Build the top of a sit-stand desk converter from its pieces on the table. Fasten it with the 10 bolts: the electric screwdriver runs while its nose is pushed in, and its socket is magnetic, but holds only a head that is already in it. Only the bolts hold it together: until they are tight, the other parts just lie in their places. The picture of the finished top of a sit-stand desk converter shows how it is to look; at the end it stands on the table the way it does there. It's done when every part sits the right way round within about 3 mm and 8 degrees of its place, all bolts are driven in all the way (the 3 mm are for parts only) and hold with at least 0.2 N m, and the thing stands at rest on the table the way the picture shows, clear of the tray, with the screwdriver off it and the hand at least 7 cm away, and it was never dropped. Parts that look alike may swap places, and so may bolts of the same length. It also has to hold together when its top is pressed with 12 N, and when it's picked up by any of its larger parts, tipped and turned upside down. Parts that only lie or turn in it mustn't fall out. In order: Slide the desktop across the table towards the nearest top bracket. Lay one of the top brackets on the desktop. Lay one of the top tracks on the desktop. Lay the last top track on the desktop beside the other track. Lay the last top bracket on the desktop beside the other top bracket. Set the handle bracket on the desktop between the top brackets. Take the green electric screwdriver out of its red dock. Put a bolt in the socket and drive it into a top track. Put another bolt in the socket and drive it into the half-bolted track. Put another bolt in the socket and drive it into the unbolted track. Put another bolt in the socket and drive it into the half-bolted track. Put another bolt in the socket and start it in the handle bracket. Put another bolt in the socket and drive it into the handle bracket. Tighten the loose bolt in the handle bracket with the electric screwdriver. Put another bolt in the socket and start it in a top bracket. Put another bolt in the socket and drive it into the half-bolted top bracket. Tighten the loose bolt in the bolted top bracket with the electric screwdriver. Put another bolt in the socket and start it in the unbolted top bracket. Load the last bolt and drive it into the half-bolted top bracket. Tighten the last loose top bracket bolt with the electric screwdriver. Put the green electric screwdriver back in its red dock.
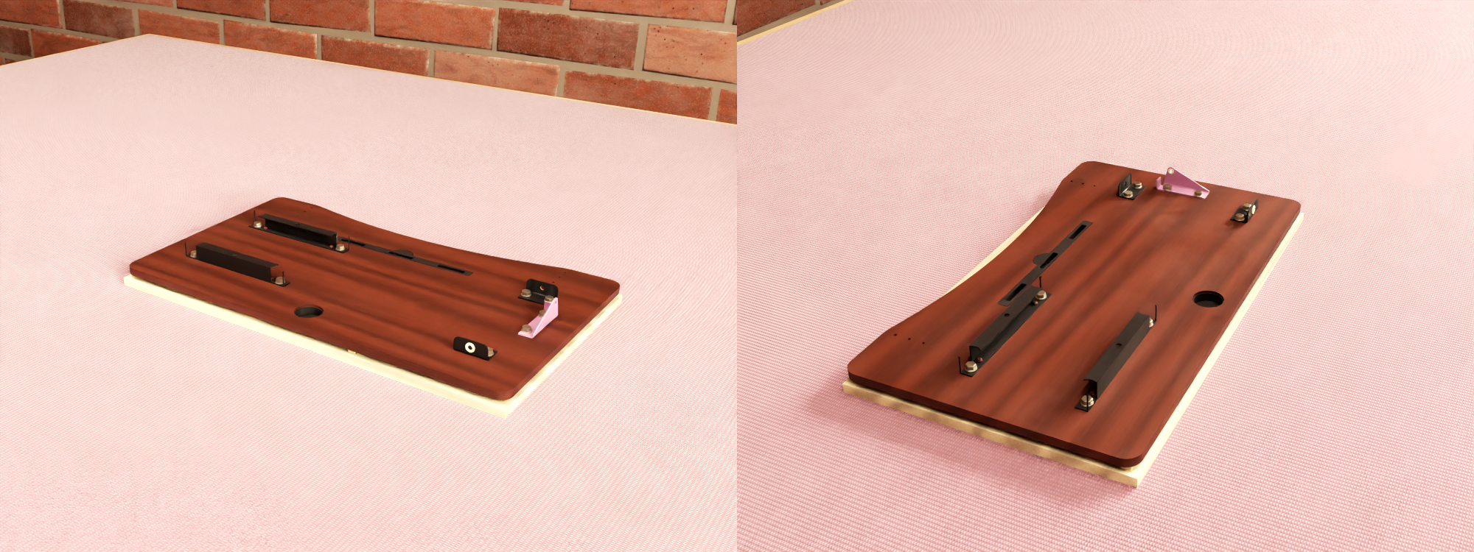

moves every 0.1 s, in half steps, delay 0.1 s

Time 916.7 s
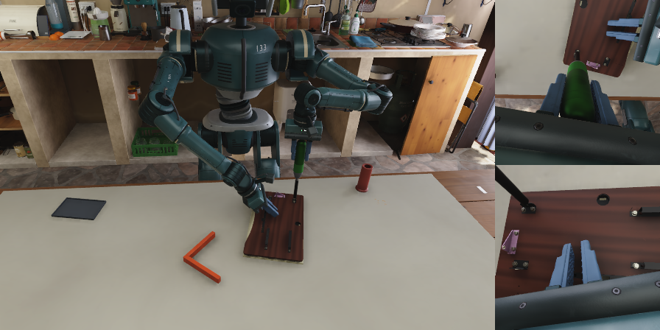C534 R528691463565576505509500400012e436602476 L546646480501600500401501513033e610608514

L498504499
L498508499
L498510499
L498510499
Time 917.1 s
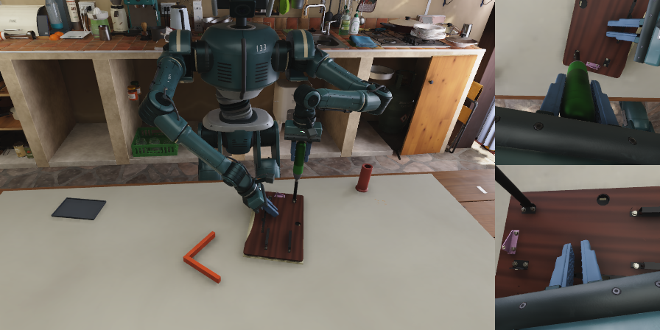C534 R528691463565576505509500400012e436602476 L545648480501600499401501512033e610608514

L498508499
L500508500
L500508500
L500506500
